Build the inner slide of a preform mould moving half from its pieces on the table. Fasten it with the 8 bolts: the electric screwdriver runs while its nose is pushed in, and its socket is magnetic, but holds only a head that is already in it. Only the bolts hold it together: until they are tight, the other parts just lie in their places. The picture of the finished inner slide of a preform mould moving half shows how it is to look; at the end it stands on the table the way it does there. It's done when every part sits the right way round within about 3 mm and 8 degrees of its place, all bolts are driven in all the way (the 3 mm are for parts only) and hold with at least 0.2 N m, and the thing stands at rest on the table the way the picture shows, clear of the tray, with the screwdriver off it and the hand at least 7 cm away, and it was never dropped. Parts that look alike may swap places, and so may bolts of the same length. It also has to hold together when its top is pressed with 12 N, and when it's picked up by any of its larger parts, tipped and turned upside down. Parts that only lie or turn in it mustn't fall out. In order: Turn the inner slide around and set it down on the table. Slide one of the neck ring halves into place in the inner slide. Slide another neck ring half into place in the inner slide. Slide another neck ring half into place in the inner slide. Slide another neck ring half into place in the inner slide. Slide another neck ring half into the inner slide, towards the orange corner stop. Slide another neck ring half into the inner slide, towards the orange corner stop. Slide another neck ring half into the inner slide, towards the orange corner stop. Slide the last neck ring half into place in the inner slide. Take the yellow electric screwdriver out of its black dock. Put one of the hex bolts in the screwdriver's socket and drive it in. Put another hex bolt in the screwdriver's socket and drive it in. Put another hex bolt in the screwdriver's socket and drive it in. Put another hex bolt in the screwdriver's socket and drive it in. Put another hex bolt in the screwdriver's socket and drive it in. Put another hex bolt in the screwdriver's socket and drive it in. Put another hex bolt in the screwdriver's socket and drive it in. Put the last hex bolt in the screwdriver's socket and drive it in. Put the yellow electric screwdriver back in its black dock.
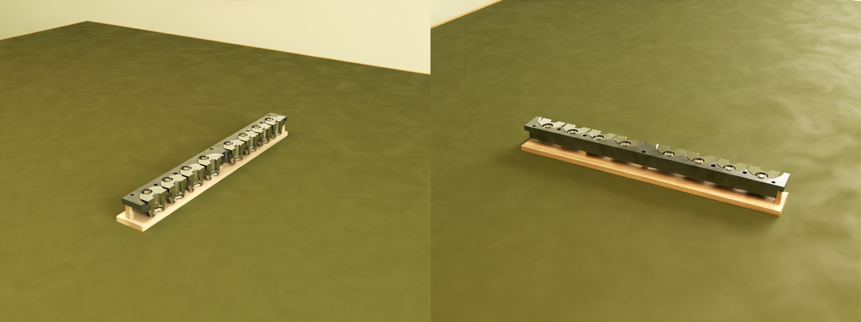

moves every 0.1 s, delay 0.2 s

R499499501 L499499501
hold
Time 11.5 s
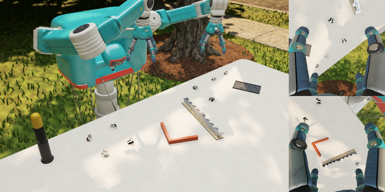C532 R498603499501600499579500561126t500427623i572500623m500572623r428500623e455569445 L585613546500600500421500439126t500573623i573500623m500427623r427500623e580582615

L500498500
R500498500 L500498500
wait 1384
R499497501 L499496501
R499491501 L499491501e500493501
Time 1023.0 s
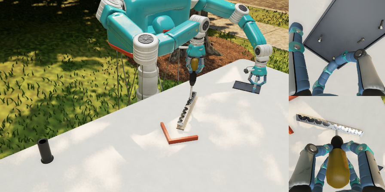C532 R559628515502600500580499560026t500481623i521500622m500520623r481500623e501586471 L665679569505600497414505550000t500506610i581500620m500494611r419500619e641592631

Rt499524486i470501482m494465476r534501477 Lr502500501
Rt499524486i470501482m494465476r533501477 Lr502500501
Rt499524486i470501481m494465475r533501477 Li499500500
Rt499524486i470501481m495465475r533501477
Rt499524486i470501482m495465476r534501477 Li498500500
Rt499524486i470501482m495465476r534501477
Rt499524486i470501481m495465476r533501477
Rt499524486i470501481m495465476r533501477
Rt499524486i470501481m495465476r533501477
Rt499524486i470501482m495465476r534501477
Rt499524486i470501482m495465476r534501477
Rt499524486i470501481m495465476r533501477
Rt499524486i470501481m495465476r533501477
Rt499524486i470501481m495465476r533501477
Rt499524486i470501481m495465476r534501477
Rt499524486i470501481m495465476r534501477
R499495501t499524486i470501481m495465476r533501477 L499495501
R499491501t499524486i470501482m495465476r533501478e500492498 L499488501
R499488501501501499500t499524486i470501481m495465476r533501477e500487496 L499479500
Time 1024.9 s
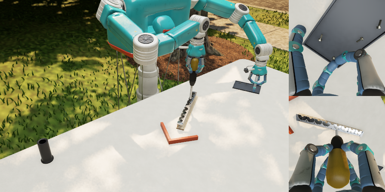C532 R559628515502600500580499560026t500481623i521500622m500521623r481500623e501586471 L665679569504600497414505550000t500506610i577500621m500494611r422500621e641591631

R498487502502503498500t499524486i470501481m495465476r534501477e497487495 L499470500
R497486503503506497500t499524486i470501481m495465476r534501477 L498466500
R497485505505509494500t499524486i470501481m495465476r533501477 L496468499499500501500
R496489507508512492500t499524486i470501482m495465476r533501478 L489477499498501502500
R496491508511515491500t499524486i470501481m495465476r533501477 L482486497496501503500
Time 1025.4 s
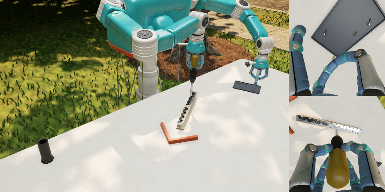C532 R558622516506600503583493555026t500481623i521500622m500521623r481500623e499581468 L664666569504600497414505550000t500506610i577500621m500494611r422500621e643584635

R495494509512517491500t499524486i470501481m495465476r534501477 L474492496494501505500
R495496509513518491500t499524486i470501481m495465476r534501477 L464496495491501507500
R495497509515517491500t499524486i470501481m495465476r533501477 L457496494489501508500
R495498509516517492500t499524486i470501481m495465476r533501477 L453497492489502509500
R495500509516517492500t499524486i470501481m495465476r533501477 L452496490488502509500
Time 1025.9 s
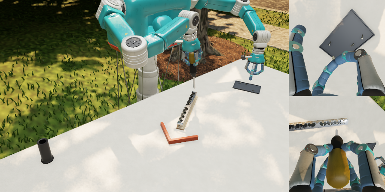C532 R557620520526595520592470524026t500481623i521500622m500520623r481500623e487590465 L650661566495599485414504551000t500506610i577500621m500494611r422500621e642582641

R495500509517516493500t499524486i470501481m495465476r533501477 L451497490488501509500
R495500509518516494500t499524486i470501481m495465476r534501477 L451497491488501509500m500505496
R495500509519515494500t499524486i470501481m495465476r533501477 L452498492488502509500
R496501509518514495500t499524485i470501481m495465475r533501477 L454498493488502509500
R499501508515511496500t499524486i470501481m495465476r533501477 L455498493488502508500
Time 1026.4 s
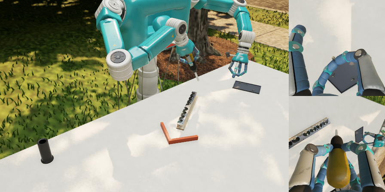C532 R555621525546581537589457483026t500481623i521500622m500520623r481500623e473604467 L624660560479591465415501553000t500505610i577500621m500494611r422500621e640586647

R502502507512508496500t499524486i470501481m495465476r533501478 L458498493489501507500
R503502506510506497500t499524486i470501481m495465476r533501478 L463498494490501507500
R504502505508505498500t499524486i470501481m495465476r533501477 L468498495492501506500
R505502503t499524486i470501481m495465476r533501477 L473498497494501504500
R506501502502501500500t499524486i470501481m495465476r533501478 L478496498496501503500
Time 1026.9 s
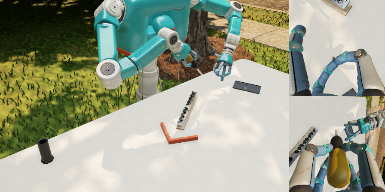C532 R556623529558567546581459458026t500481623i521500622m500520623r481500623e466614472 L601659556466578448417500555000t500505610i577500621m500494611r422500621e637594649

R506500502t499524486i470501481m495465476r533501478 L483495499
R505500501t499524486i470501481m495465476r533501478 L487494500499500500500t500497498
R504500501t499524486i470501481m495465476r533501478 L490494500499500500500
R503500501t499524486i470501481m495465476 L493495500
R501499501500500499500t499524486i470501481m495465476
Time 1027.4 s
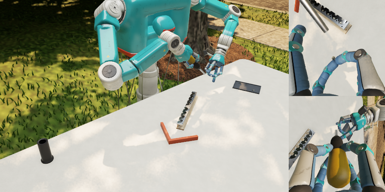C532 R559624529559565547580460455026t500481623i521500622m500520623r481500623e468616473 L591658555463575445417500556000t500505610i577500621m500494611r422500621e636598649

Rt499524486i470501481m495465476
Rt499524486i470501481m495465476
Rt499524486i470501481m495465476
Rt499524486i470501481m495465476
Rt499524486i470501481m495465476
Rt499524486i470501481m495465476
Rt499524486i469501481m495465476
Rt499524486i469501481m495465476
Rt499524486i469501481m495465476r533501478
Rt499524486i470501481m495465476r533501478
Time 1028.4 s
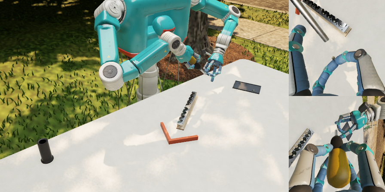C532 R559625530559565547580459455026t500481623i521500623m500520623r481500623e468616474 L590657555462574445417500556000t500505610i577500621m500494611r422500621e636599649

Rt499524486i470501481m495465476r533501478
Rt499524486i469501481m495465476r533501478
Rt499524486i469501481m495465476r533501478
Rt499524486i469501481m495465476r533501478
Rt499524486i469501481m495465476r533501478
Rt499524486i469501481m495465476r533501478
Rt499524486i469501481m495465476r533501478 Lm500505497
Rt499524486i469501481m495465476r533501478
Rt499524486i469501481m495465476r533501478
Rt499524486i469501481m495465476r533501478
Rt499524486m495465476r533501478
Rt499524486m495465476r533501478 Lt500496498
Rt499524486m495465476r533501478
Rt499524486m495465476r533501478
R502497502t499524486m495465476r533501478
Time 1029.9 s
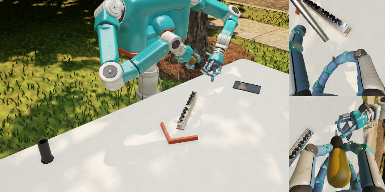C532 R559625530559565547580459455026t500481623i521500623m500520623r481500623e468616474 L590657555462574445417500556000t500505611i577500621m500494611r422500621e636599649

R505497505t499524486m495465476r533501478 L499498500
R506497507500501499500t499524486m495465476r533501478 L499497500
R506498507t499524486m495465476r533501478
R504498506t499524486m495465476 L499497500
R503499503t499524486m495465476 L499497500
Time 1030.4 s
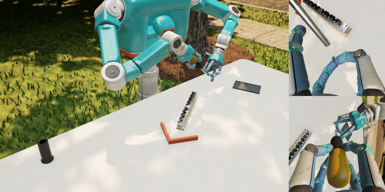C532 R562625532560565547579459455026t500481623i521500623m500520623r481500623e471617475 L590657554462574445417500556000t500505611i577500621m500494611r422500621e636599649

R502499501t499524486m495465476 L498497500
R502499501t499524486i469501480m495465476
R501499502t499524486m495465476
R501499502t499524486m495465476 L499498500
Rt499524485m495465475
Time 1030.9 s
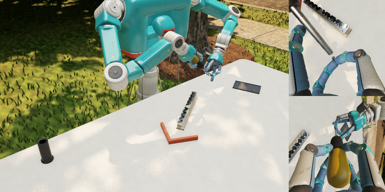C532 R564625533560565547579459455026t500481623i521500623m500520623r481500623e473617475 L590656554462574444417500556000t500505611i577500621m500494611r422500621e636599649

Rt499524485m495465475
Rt499524486m495465476
Rt499524486m495465476 L500498501
Rt499524486m495465476
Rt499524486m495465476
Rt499524486m495465476
Rt499524486m495465476
Rt499524486m495465476
Rt499524486m495465476
Rt499524486m495465476
Rt499524486m495465476
Rt499524486m495465476
Rt499524486m495465476 Lm500506496
Rt499524486m495465476
Rt499524486m495465476 Lt500495496i502500500m500508494r499500500
Rt499524486m495465476 L498497501t500491492i503500499m500514488r498500499
Rt499524486m495465476 L497496501t500487487i502500500m500520480r499500499
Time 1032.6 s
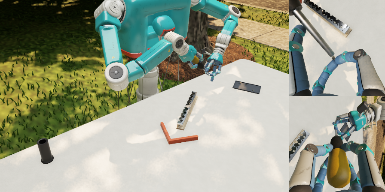C532 R564626533560565547579459455026t500481623i521500623m500520623r481500623e473618476 L590656554462574445417500556000t500505611i577500621m500494611r422500621e636599649

Rt499524486m495465476 L498496500i499500501r501500500
Rt499524486m495465476 L499496500t500486487i497500501m500521479r502500501
Rt499524486m495465476 L499496500i497500501r502500501
Rt499524486m495465476 L498497500r502500501
Rt499524486m495465476 Li499500501r502500501
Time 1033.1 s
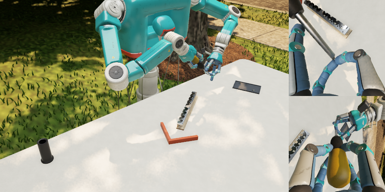C532 R564626533560565547579459455026t500481623i521500623m500520623r481500623e473618476 L589655554462574445417500556000t500505610i577500621m500494611r422500621e636599648

Rt499524486m495465476 L497498501
Rt499524486m495465476 L497498502
R500498500499500500500t499524486m495465476 L498498502
R500498500498498498500t499524486m495465476 L498498501
R499498500497496497500t499524486m495465476
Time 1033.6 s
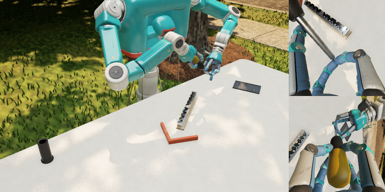C532 R564626533560565547579459455026t500481623i521500623m500520623r481500623e473617476 L588655554462574445417500556000t500504610i576500622m500494611r424500622e636599649

R499498500496496497500t499524486m495465476
R499497501496496497500t499524486m495465476
R500497501496496496500t499524486m495465476
R500498500496496496500t499524486m495465476
R499498500497496497500t499524486m495465476
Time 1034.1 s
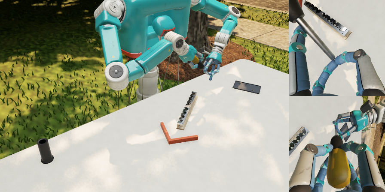C532 R564626533560565546580453463026t500481623i521500622m500521623r481500623e473616475 L588655554462574444417500556000t500504611i576500622m500494611r424500622e636599649

R499498500497496497500t499524486m495465476
R500498501496495496500t499524486m495465476 L500498500
R500498501496496497500t499524486m495465476
R499497500498498498500t499524486m495465476
Rt499524486m495465476 L499497500
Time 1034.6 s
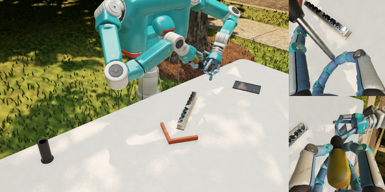C532 R564626533560565547579445473026t500481623i521500622m500521623r481500623e473615474 L588655554463574445417500556000t500505611i576500622m500494611r424500622e636599649

Rt499524486m495465476
R500498501t499524486m495465476
R500498501t499524486m495465476
Rt499524486m495465476
Rt499524486m495465476
Rt499524486m495465476
Rt499524486m495465476
Rt499524486m495465476
Rt499524485m495465475
Rt499524485m495465475
Rt499524486m495465476 L499497500
Rt499524486m495465476
Rt499524486m495465476 L499498500t500491492m500515487
Rt499524486m495465476 Lt500498498m500504497
Rt499524486m495465476 Lt500501500m500499500
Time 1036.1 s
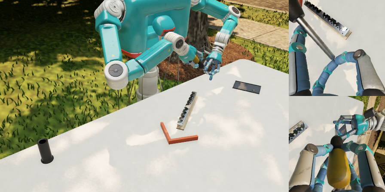C532 R564626533560564547579444475026t500481623i521500622m500521623r481500623e473615473 L588655554463574445417500556000t500505611i576500622m500494611r424500622e636599648

Rt499524486m495465476 Lt500503500m500497500
Rt499524486m495465475 Lt500504500m500496500
Rt499524486m495465475 Lt500506500i503500499m500494500r497500499
Rt499524486m495465475 Lt500506500i511500494m500494500r489500494
Rt499524486m495465475 Li515500491m500496500r487500492
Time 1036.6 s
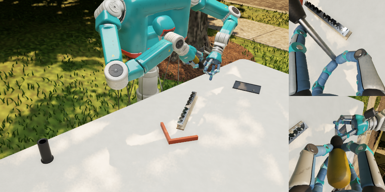C532 R564626533560564547579444475026t500481623i521500622m500521623r481500623e473615474 L588655554462574444417500556003t500508611i576500622m500491611r424500622e636599648

Rt499524486m495465475 Lr489500493
Rt499524486m495465475 Li509500493r489500492
Rt499524486m495465476 Li507500495r492500494
Rt499524486m495465476 Li506500495r493500495
Rt499524486m495465476 Li508500493
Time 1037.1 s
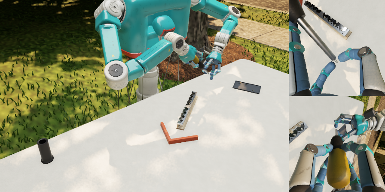C532 R564626533560564547579444475026t500481623i521500622m500521623r481500623e473615474 L588655554463574445417500556013t500513611i589500615m500487611r409500613e636599648

Rt499524486m495465476 Li508500493r498500498
Rt499524486m495465475 Li507500493
Rt499524486m495465475 Li507500493
Rt499524486m495465475 Li504500496
Rt499524486i468500479m495465475 Li504500496
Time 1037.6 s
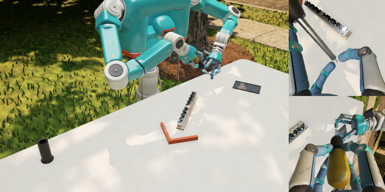C532 R564626533560564547579444475026t500481623i521500622m500521623r481500623e473615474 L588655554462574445417500556013t500513611i594500610m500487612r404500609e636599648

Rt499524486m495465475
Rt499524486m495465475 Li504500495
Rt499524486m495465475 Li504500495
Rt499524486m495465475 Li505500495
Rt499524486m495465475 Li505500494
Rt499524486m495465475 Li505500494
Rt499524486m495465475 Li505500493
Rt499524486m495465475 Li505500493
